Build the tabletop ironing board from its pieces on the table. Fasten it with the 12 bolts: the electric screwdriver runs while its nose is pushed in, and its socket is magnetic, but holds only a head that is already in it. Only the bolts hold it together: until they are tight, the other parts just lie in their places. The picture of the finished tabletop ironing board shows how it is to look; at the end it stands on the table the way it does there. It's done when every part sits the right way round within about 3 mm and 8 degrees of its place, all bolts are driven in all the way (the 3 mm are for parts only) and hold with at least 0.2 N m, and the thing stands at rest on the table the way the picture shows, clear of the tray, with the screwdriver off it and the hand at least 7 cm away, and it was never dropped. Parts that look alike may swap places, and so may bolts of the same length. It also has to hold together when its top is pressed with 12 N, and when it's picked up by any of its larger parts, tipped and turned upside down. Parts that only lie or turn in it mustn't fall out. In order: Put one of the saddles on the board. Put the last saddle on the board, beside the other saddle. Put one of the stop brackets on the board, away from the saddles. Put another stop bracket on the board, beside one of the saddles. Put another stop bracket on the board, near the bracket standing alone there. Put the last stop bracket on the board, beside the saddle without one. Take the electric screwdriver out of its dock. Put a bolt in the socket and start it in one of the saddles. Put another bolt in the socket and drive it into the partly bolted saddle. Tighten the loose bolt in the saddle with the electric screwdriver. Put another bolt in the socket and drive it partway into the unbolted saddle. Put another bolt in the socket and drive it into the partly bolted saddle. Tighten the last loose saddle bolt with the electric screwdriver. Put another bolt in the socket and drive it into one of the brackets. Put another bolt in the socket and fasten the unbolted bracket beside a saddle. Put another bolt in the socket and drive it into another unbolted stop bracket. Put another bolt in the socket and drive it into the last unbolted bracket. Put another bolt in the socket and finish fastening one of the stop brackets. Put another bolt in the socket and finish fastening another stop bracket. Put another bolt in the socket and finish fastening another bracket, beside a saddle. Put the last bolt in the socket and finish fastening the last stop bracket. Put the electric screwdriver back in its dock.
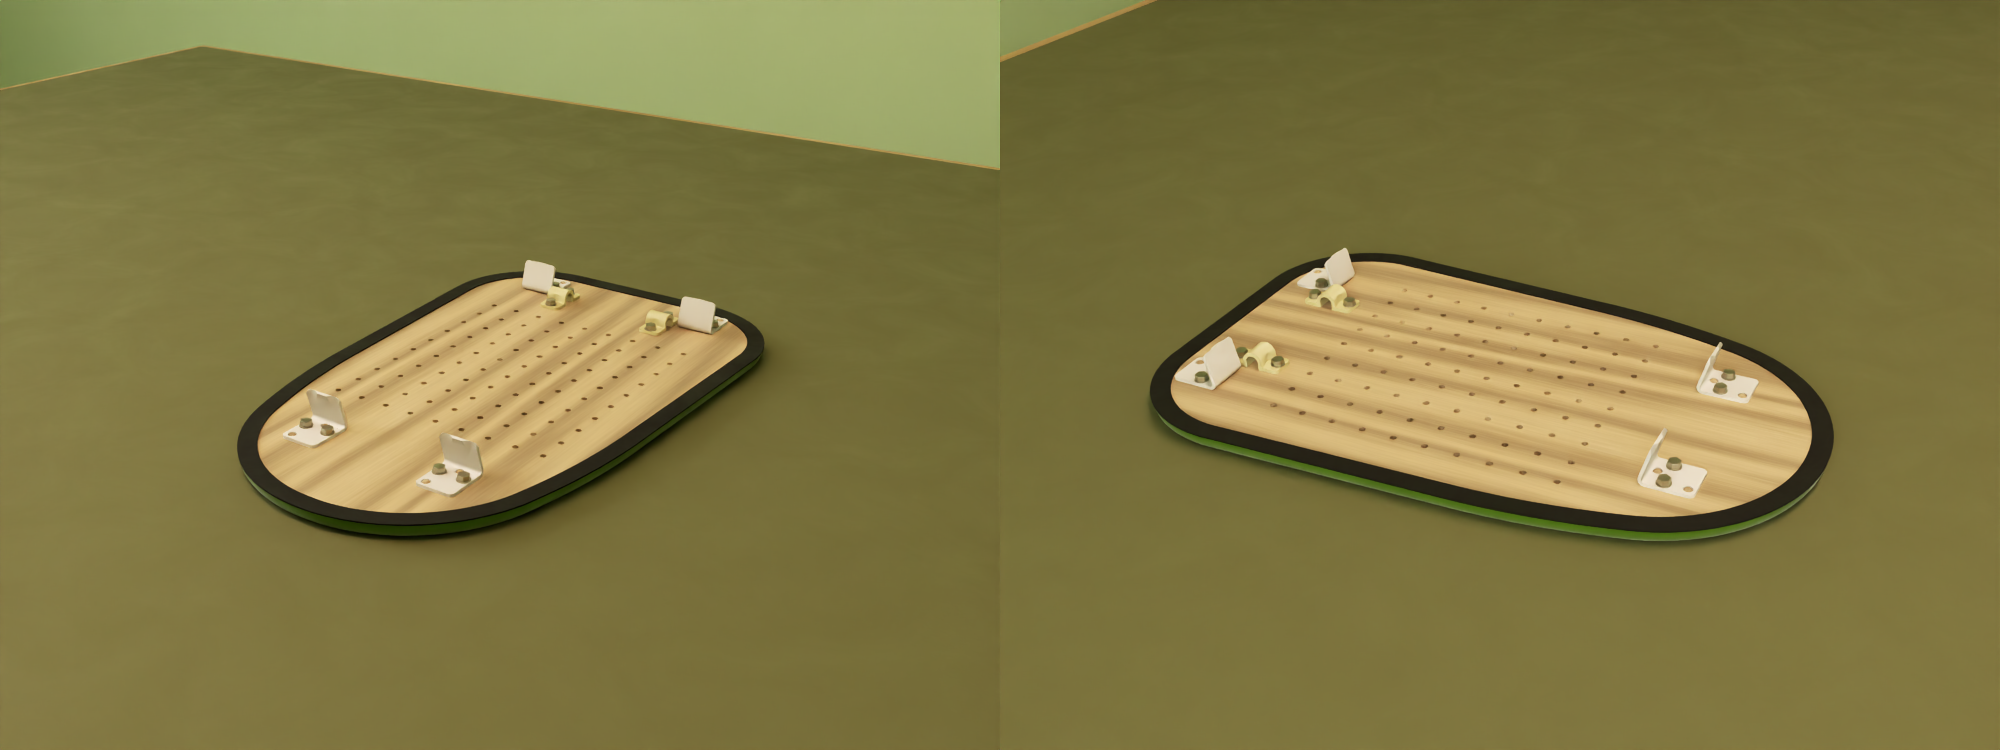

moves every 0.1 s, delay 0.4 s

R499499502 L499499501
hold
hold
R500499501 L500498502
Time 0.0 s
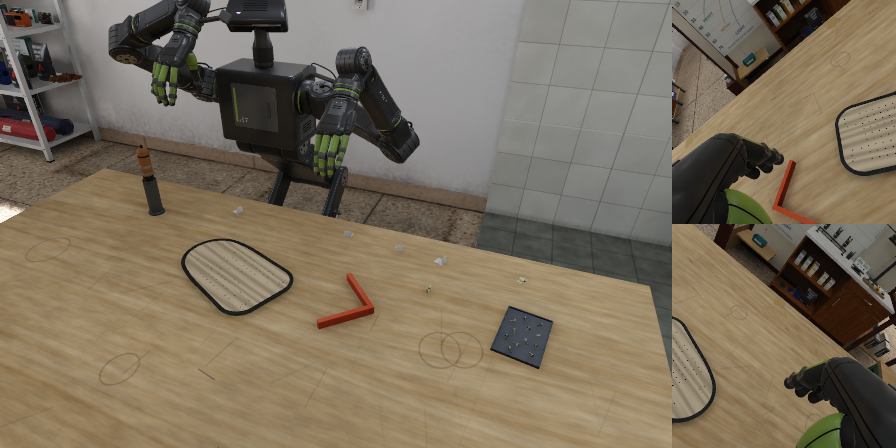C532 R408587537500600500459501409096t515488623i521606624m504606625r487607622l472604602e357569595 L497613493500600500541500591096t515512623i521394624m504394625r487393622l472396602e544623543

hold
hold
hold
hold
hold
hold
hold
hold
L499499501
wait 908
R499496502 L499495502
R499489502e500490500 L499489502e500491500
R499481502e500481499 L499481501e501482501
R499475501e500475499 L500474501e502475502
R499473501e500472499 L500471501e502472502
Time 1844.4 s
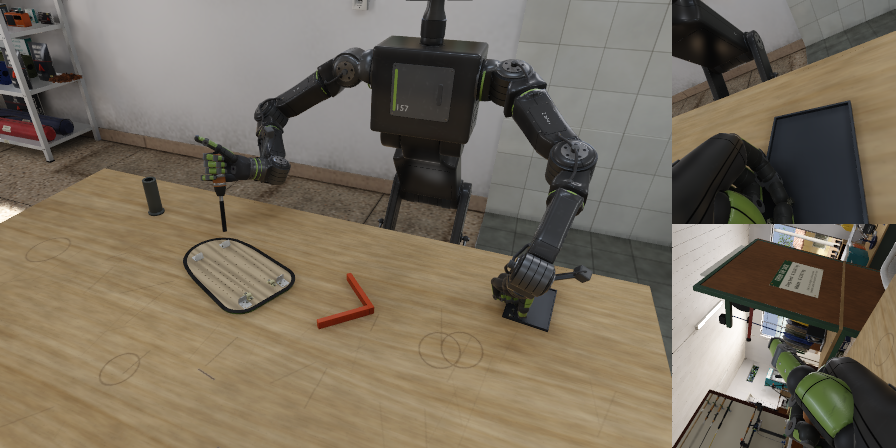C532 R420620512466458416407506535000t565595580i522532566m506529560r489526558l471544573e452629614 L601684441515599500494501400000t518460605i519446606m507455563r490458556l478459551e626609472

L501490501
L500487501m500501503r500501502l501501502
L501486501r500501502l501501502
L501488501m500500503
L501493501r500500501l500500501
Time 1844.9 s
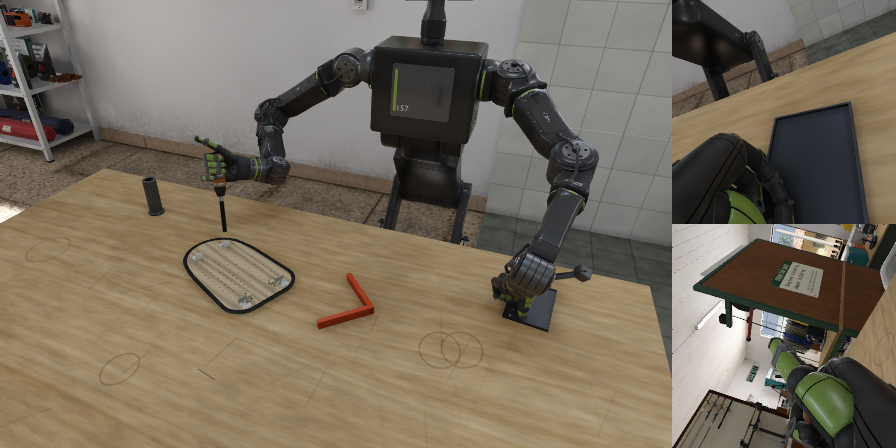C532 R420620512466458416407506535000t565595580i522532566m506529560r489526558l471544573e452629614 L601682441515599500494500400000t518460605i519446607m507455564r490458557l478459552e627607472

Lr500500501
hold
hold
hold
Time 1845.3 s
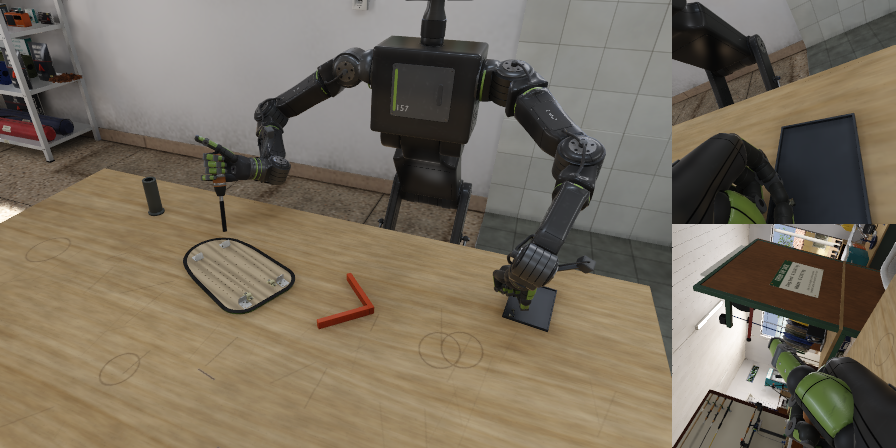C532 R420620512466458416407506535000t565595580i522532566m506529560r489526558l471544573e452629614 L601677441515599499494500400000t518460605i519446607m507456567r490459559l479460554e629605472

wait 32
R506498499 L496498503501496501500
R516497495501498500500 L488496508503490502500
R529496490502496500500 L477493514506482502500
R541496484502495499500 L467491519509474503500
R547496482503494499500 L460490522512469503500
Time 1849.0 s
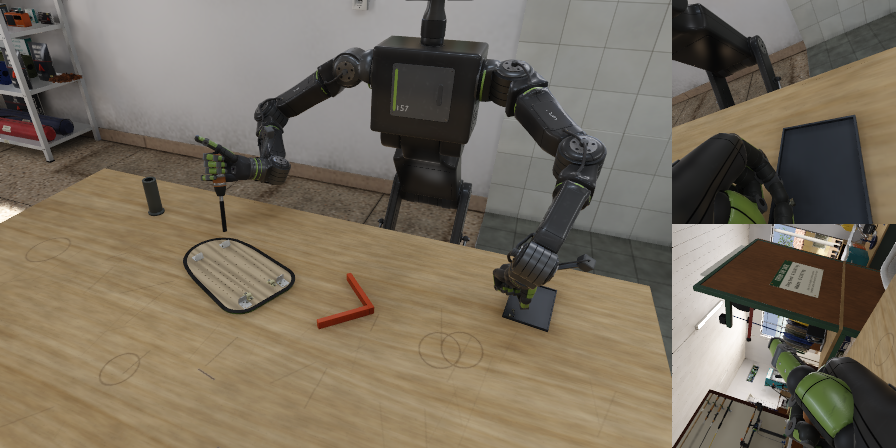C532 R421620512466458416407506535000t565595580i522532566m506529560r489526558l471544573e452629614 L601677441514599501496501400000t518460605i519446607m507456568r490459560l478459554e629605472

R549495482503493500500e510517484 L459488521516466502500
R549493484503492500500 L459487519519466500500
R549493484502492500500 L460486517522466498500
R549493484501492501500 L461486517525467497500
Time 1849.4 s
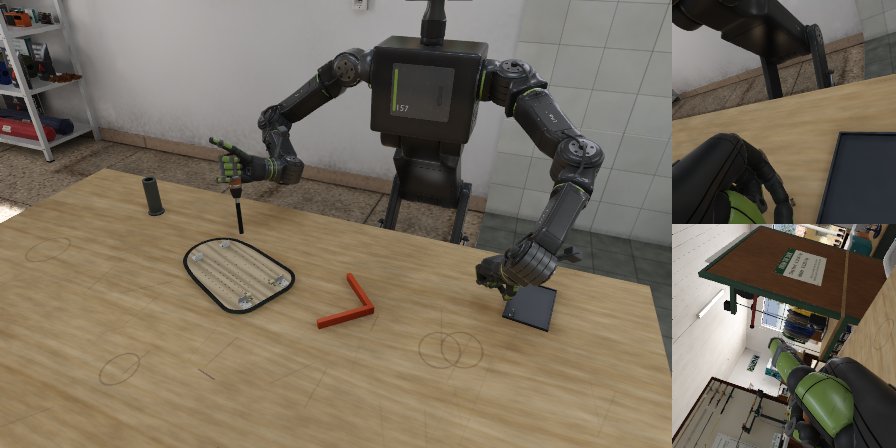C532 R436620505471461413404506529000t565595580i522532566m506529560r489526558l471544573e456636610 L587674449508598517531514406000t518460605i519446607m507456568r490459560l478459554e629608473

R549493485501492502500e515517479 L463486518527469495500
R549492485501492502500 L465486518528471494500
R549490485500492502500 L468486516529473493500
R549488485499492503500 L469486515531474493500
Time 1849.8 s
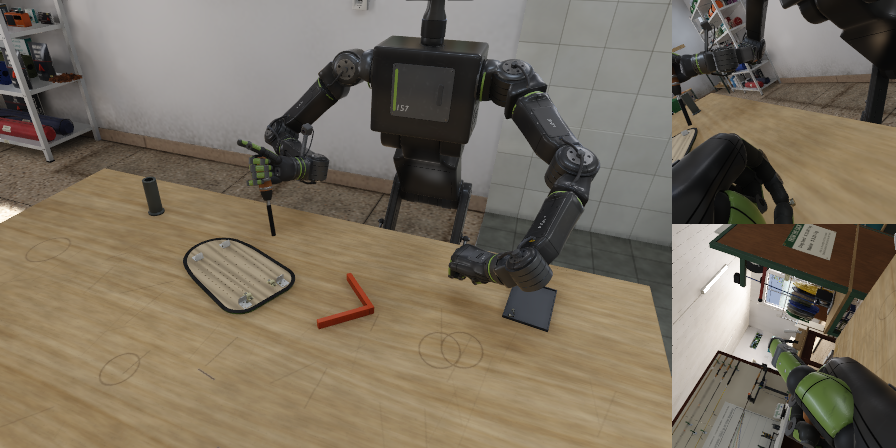C532 R457618497481463409402505518000t565595580i522532566m506529560r489526558l471544573e462644602 L569668459496588548572536440000t518460605i519446607m507456568r490459560l478459554e628614474

R549487485499492503500e518511474 L469487515532476492500
R549485487499491503500 L470489515533478492500
R549484490498491504500 L472490513532479492500
R548482495498492504500 L478492512528482493500
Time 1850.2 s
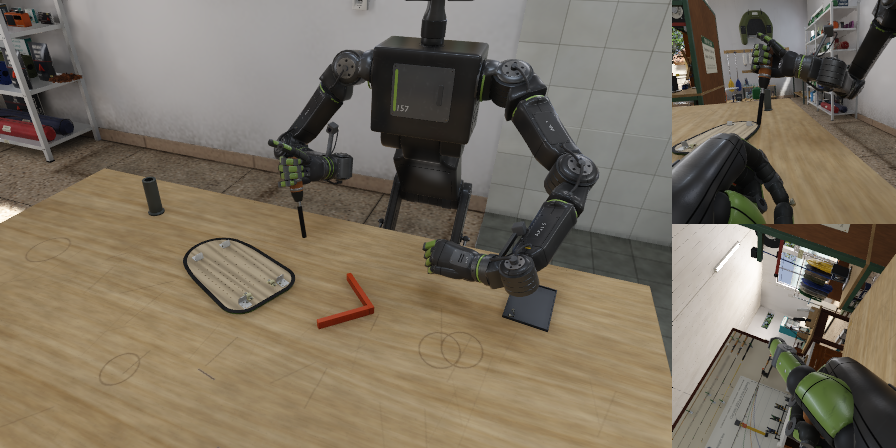C532 R479614489493463407400502507000t565595580i522532566m506529560r489526558l471544573e470651592 L554661467479562576591541491000t518459605i519446607m507456568r490459560l478459554e632620478

R548479498497492504500 L485493510521487495500
R547475501496492504500e516504478 L492495507513492497500
R544473504496492505500 L496498503
R542472506496492505500
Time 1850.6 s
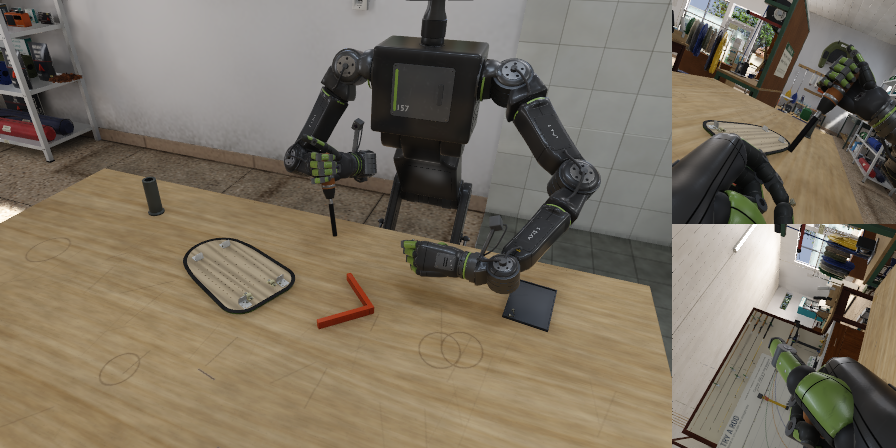C532 R500608484506461408400497495000t565595580i522532566m506529560r489526558l471544573e478655581 L542656473461527588591523534000t518459605i519446607m507456568r490459560l478459554e636624482

R541473507495492505500
R540472509495493505500 L500499502
R539471509495493505500
R534474508496494504500e516497479
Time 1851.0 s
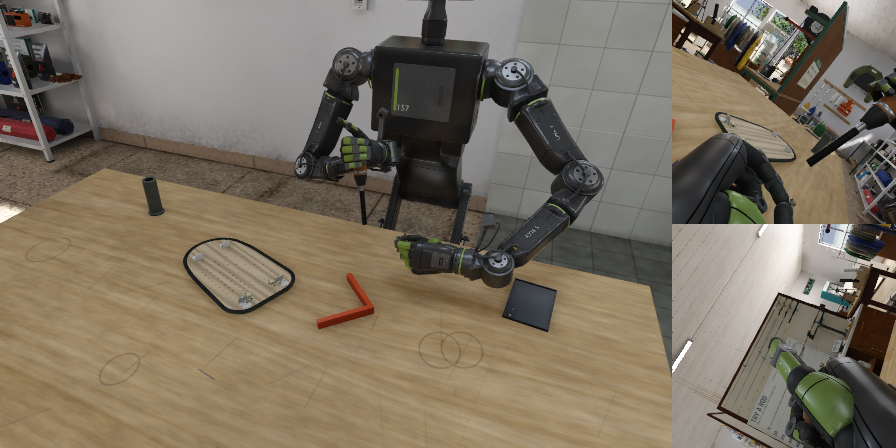C532 R520597484519456412402489484000t565595580i522532566m506529560r489526558l471544573e486657572 L539655474455518588589516542000t518459605i519446607m507456568r490459560l478459554e638625483

R525481507497495503500
R515489506
R506495504
R501498502500499501500
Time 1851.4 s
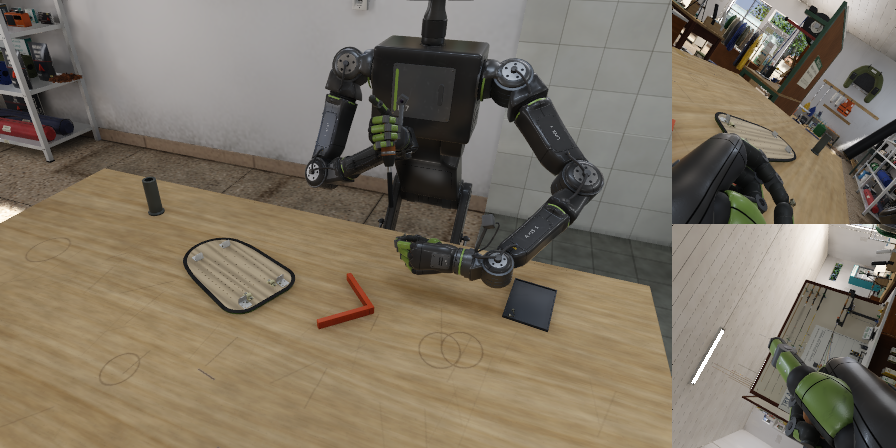C532 R538585487530452417405481476000t565595580i522532566m506529559r489526558l471544573e495656563 L540655474455518587589516542000t518459605i519446607m507456568r490459560l478459554e638625483

hold
hold
hold
hold
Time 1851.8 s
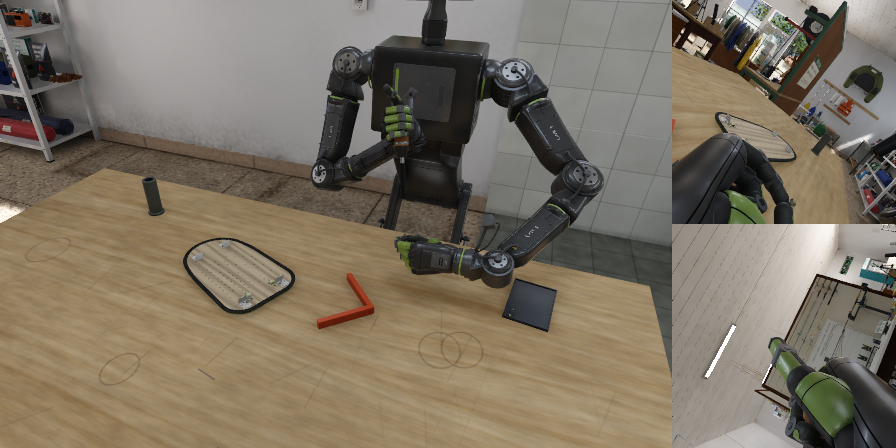C532 R542583488533452419406479474000t565595580i522532566m506529559r489526558l471544573e497656561 L539655474455518587589516542000t518459605i519446607m507456568r490459560l478459554e638625483

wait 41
R499502500 L500498501500498501500
R500511496 L500498501500493503500
R501520492 L500499501499489506500
R501527489 L500499502499484509500
R501528489 L499499503500483510500
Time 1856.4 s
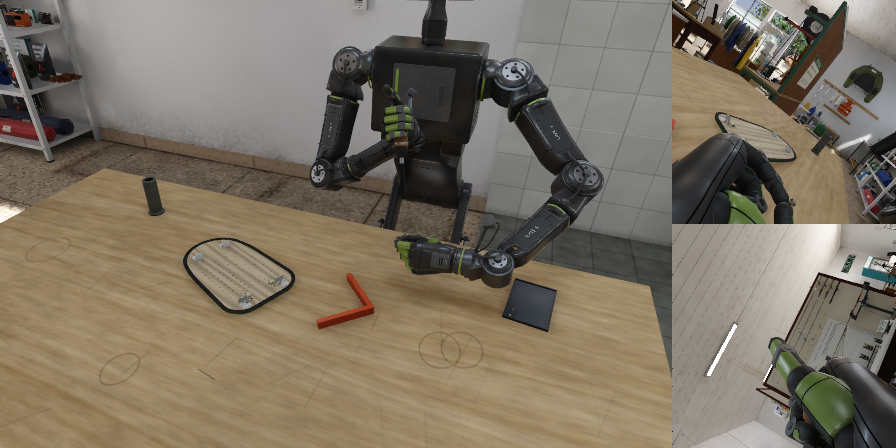C532 R542583488534452419406479473000t565595580i522532566m506529559r489526558l471544573e496656561 L539655474455518587589516542000t518459605i519446607m507456568r490459560l478459554e639625483

R501520492e496500501 L500499503500485509500
R500511496 L499499502499490506500
R500505498
R500502499 L499499501500499501500
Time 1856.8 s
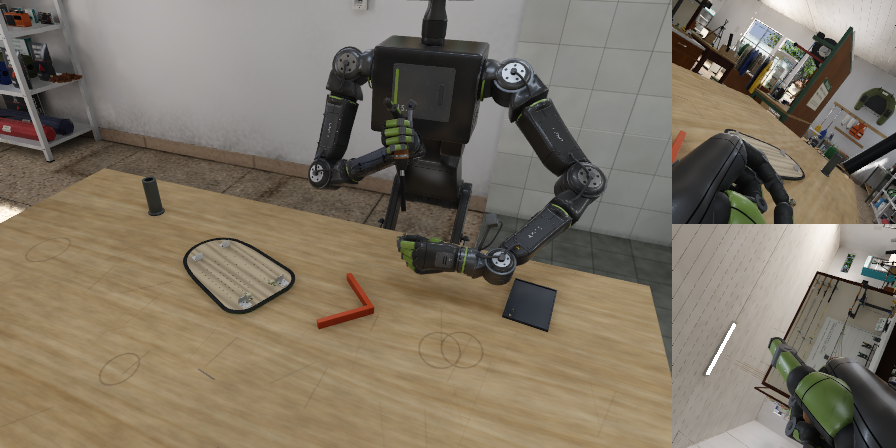C532 R542593484533452419406479473000t565595580i522532566m506529559r489526558l471544573e494657564 L539654474438513577577525558000t518459605i519446607m507456568r490459560l478459554e646631490

R500500500
hold
hold
hold
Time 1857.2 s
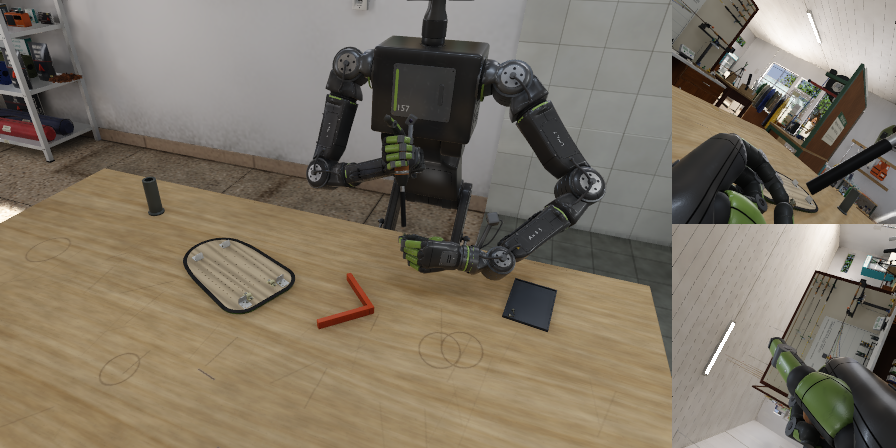C532 R543598482533452419406479473000t565595580i522532566m506529559r489526558l471544573e494657564 L538654474428509569568531566000t518459605i519446607m507456568r490459560l478459554e648634494

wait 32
Lt499500500
hold
hold
hold
hold
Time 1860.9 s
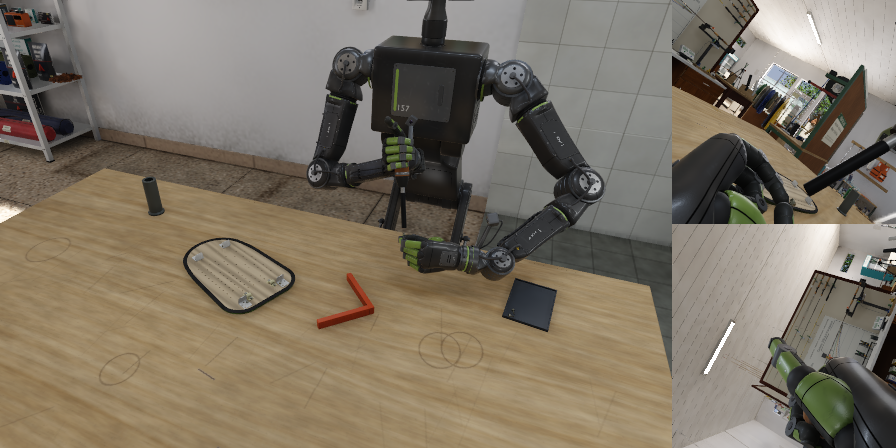C532 R543598481533452419406479473000t565595580i522532566m506529559r489526558l471544573e494657564 L538654474428508569568531567000t518459605i519446607m507456568r490459560l478459554e648634494

hold
hold
hold
hold
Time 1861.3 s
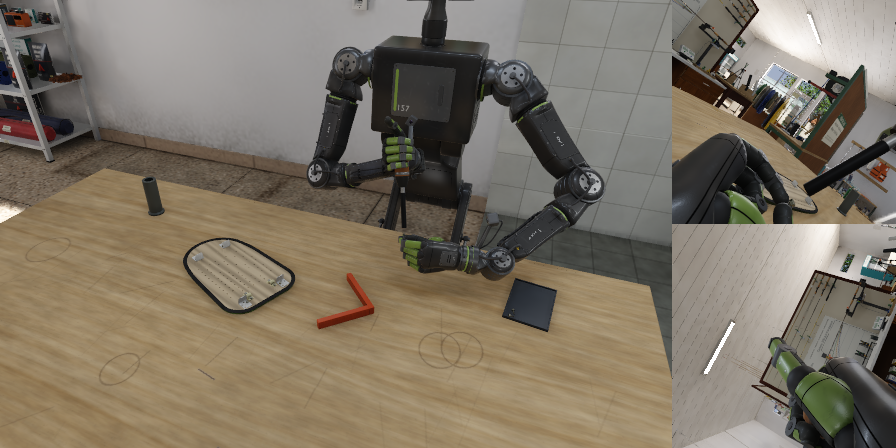C532 R543598481533452419406479473000t565595580i522532566m506529559r489526558l471544573e494657564 L538654474428508569568531567000t517460605i519446607m507456568r490459560l478459554e648634494

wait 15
R499499502
R499500503
R500502502
R500503501
R500503499
R500504499
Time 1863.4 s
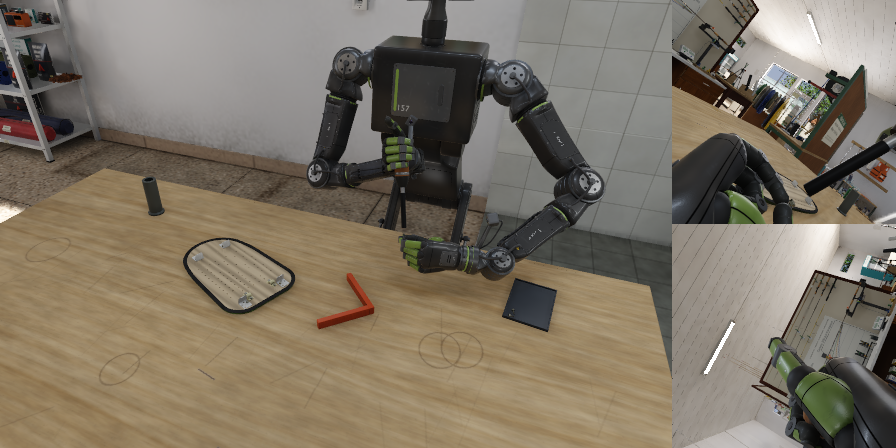C532 R543598482533452419406479473000t565595580i522532566m506529559r489526558l471544573e494657564 L538654474428508569568531567000t517460605i519446607m507456568r490459560l478459554e648634494

R500502500 L500498501
hold
hold
R499499501
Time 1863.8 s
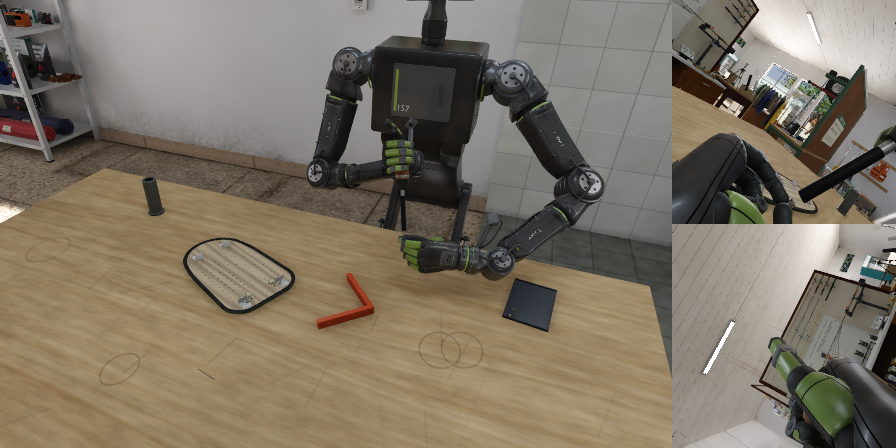C532 R543600481533452419406479473000t565595580i522532566m506529559r489526558l471544573e494657565 L538654474428508569568531567000t517460605i519446607m507456568r490459560l478459554e648634494

hold
hold
hold
hold
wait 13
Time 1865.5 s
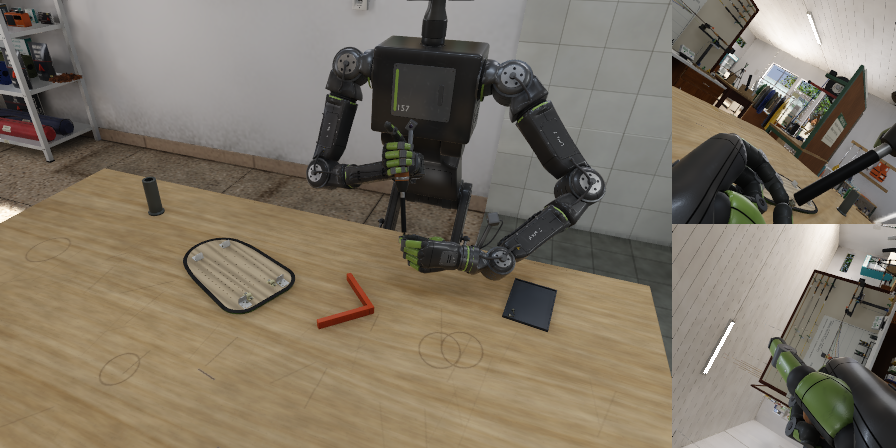C532 R543601481533452419406479473000t565595580i522532566m506529559r489526558l471544573e494657565 L539654474428508569568531567000t517460605i519446607m507456568r490459560l478459554e648634494

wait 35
R500499501
R501501500
R501502500
hold
hold
Li500501500
hold
hold
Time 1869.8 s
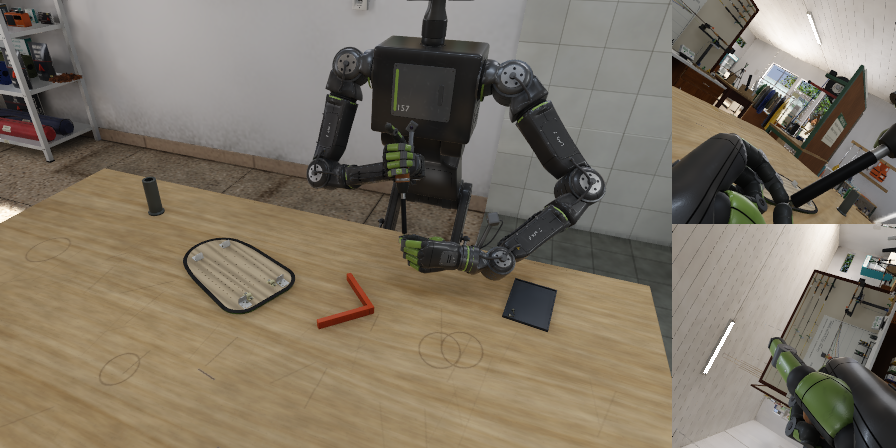C532 R543602480533452419406479474000t565595580i522532566m506529559r489526558l471544573e494657565 L539654474428508569568531567000t517460605i519446607m507456568r490459560l478459554e648634494

Lt500499500
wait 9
L499499502500495502500
L499498502499489504500
L500499503499488505500
L499499502499492504500
L498499501500501500500
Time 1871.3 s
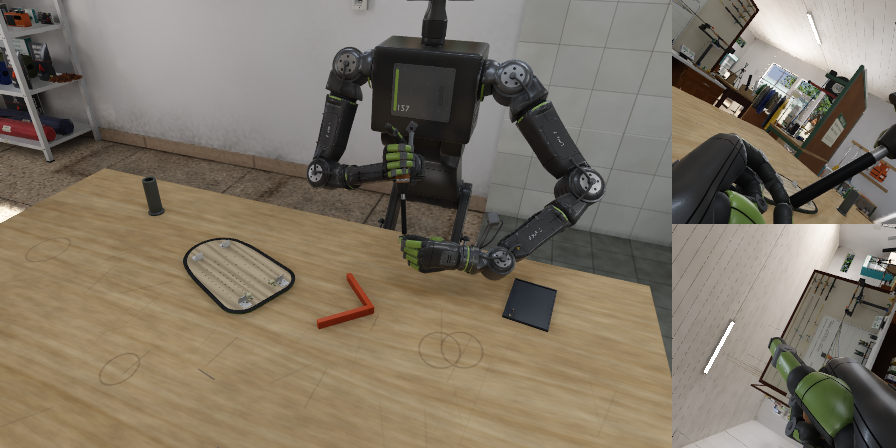C532 R543602480534452419406479474000t565595580i522532566m506529559r489526558l471544573e494657565 L538654474428508569567531567000t517460605i519446607m507456568r490459560l478459554e648635495

L498498500501511495500
L499498499501516493500
L499498499501517493500
L498498500501515494500
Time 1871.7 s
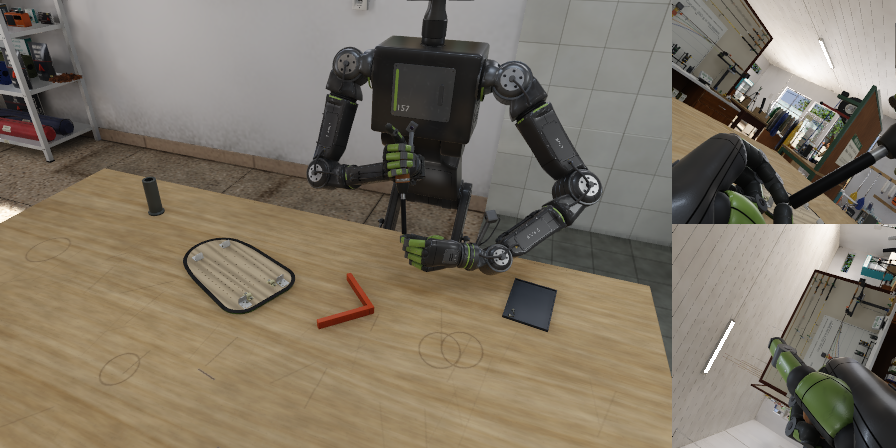C532 R543602481534452419406479474000t565595580i522532566m506529559r489526558l471544573e494657565 L538654474419504558556535575000t517460605i519446607m507456568r490459560l478459554e650639500

R500498502500500499500 L499498501501511495500
L499500501500506497500
L500502500
L500503499499497501500
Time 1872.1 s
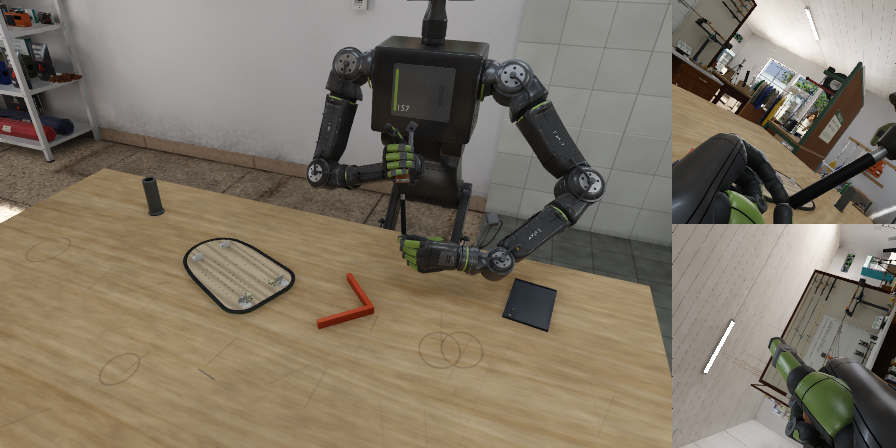C532 R543602480534452419406479474000t565595580i522532566m506529559r489526558l471544573e494657565 L538654474435510575574528561000t517460606i519446607m507456568r490459560l478459554e644631490

L500504499499492503500
L500504499499489504500
L501505499499489504500
L501504500499493503500i500501500
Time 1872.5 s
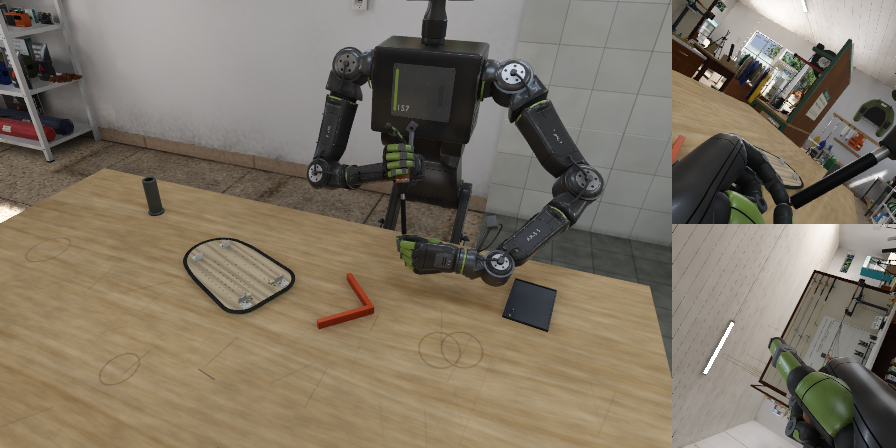C532 R543602480533452419406479474000t565595580i522532566m505529559r489526558l471544573e494657565 L538655474441512580579525555000t517460606i519446607m507456568r490459560l478459554e643631488

L499496502500504498500
hold
Lt500499500
hold
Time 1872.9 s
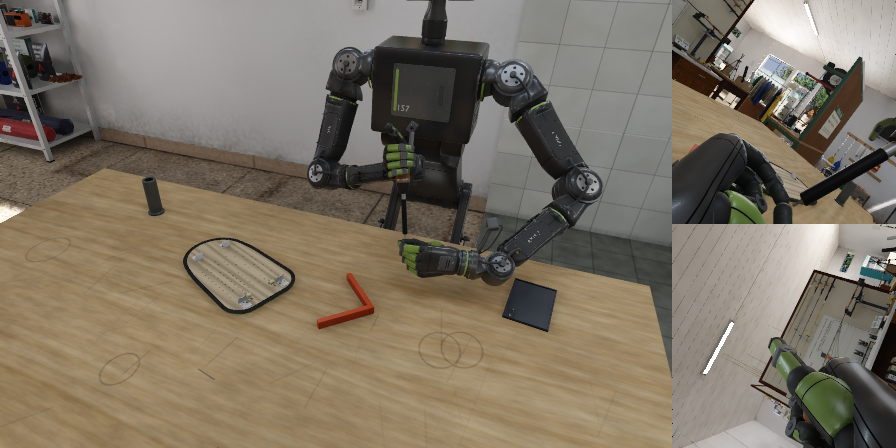C532 R543602481533452419406479474000t565595580i522532566m506529559r489526558l471544573e494657565 L538657472429509570569530566000t517459605i519447607m507456568r490459560l478459554e646635493

L500499501
hold
Lt500499499i500501499
hold
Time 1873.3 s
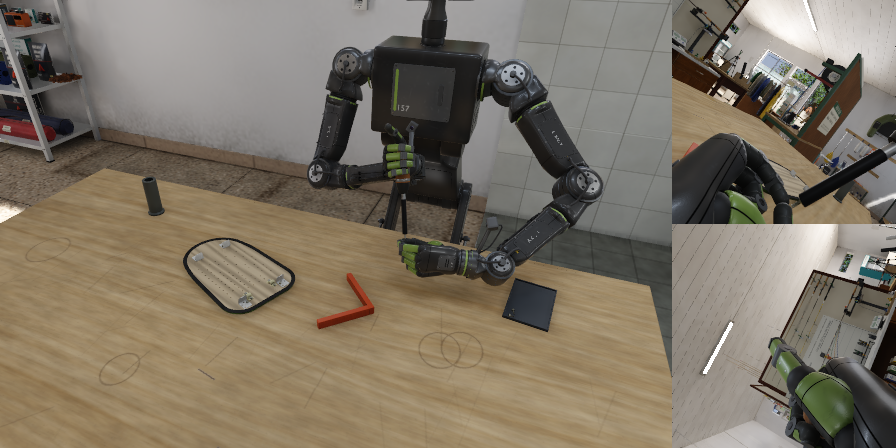C532 R543602480533452419406480474000t565595580i522532566m506529559r489526558l471544573e494657565 L538656473433511573573528562000t517459606i519447607m507456568r490459560l478459554e645633491

hold
Li500501500
hold
hold
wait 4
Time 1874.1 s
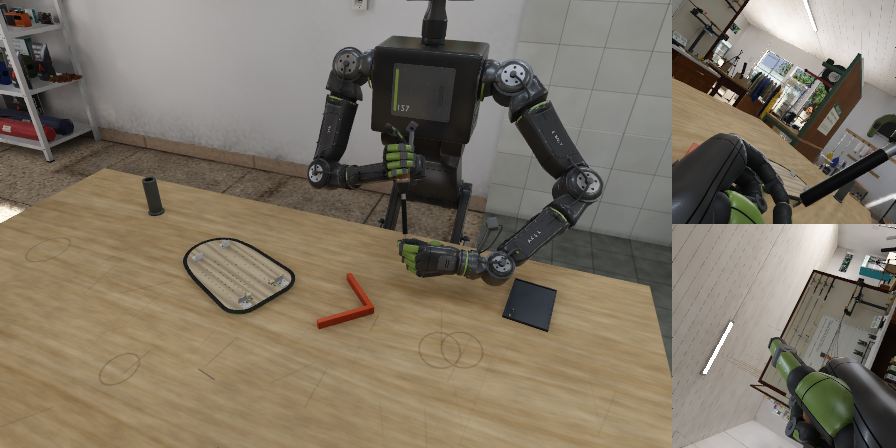C532 R543602480533452419406480474000t565595580i522532566m506529559r489526558l471544573e494657565 L538656473433511573573528562000t517459605i519447607m507456568r490459560l478459554e645633491

hold
hold
hold
hold
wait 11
